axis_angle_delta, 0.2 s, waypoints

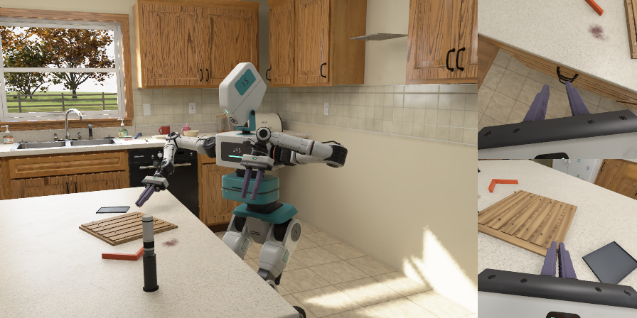R 470 -352 54, 83 9 -55, 11 -99 0, 6. L 419 268 171, 42 0 -91, 0 -100 0, 40. Base. Camera 1758 1255 594, -78 -60 -16, -61 79 -1

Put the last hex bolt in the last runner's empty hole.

right position: 2.1 0.3 -0.2; rotation: 0.15 -0.99 0.00 2.6; gripper: 0.0
left position: 0.0 0.0 0.0
base: 0.0 0.0 0.0
